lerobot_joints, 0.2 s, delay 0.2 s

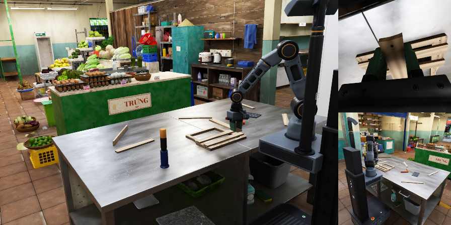R joints -42 12 129 1 39 48, 311 231 888, -1 0 -100, 11 99 0, 33. Torso joints 455. Base. Camera -688 1337 1415, 80 -53 -28, -56 -83 -4
{"j1.pos": -42.4, "j2.pos": 12.4, "j3.pos": 128.8, "j4.pos": 0.9, "j5.pos": 38.8, "j6.pos": 48.3, "grip.pos": 35, "t1.pos": 455.0, "forward.pos": 0.0, "left.pos": 0.0, "turn_left.pos": 0.0}

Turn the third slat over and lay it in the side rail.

{"j1.pos": -30.9, "j2.pos": 13.1, "j3.pos": 127.3, "j4.pos": 0.3, "j5.pos": 39.8, "j6.pos": 9.2, "grip.pos": 0, "t1.pos": 455.0, "forward.pos": 0.2, "left.pos": 0.0, "turn_left.pos": 0.0}
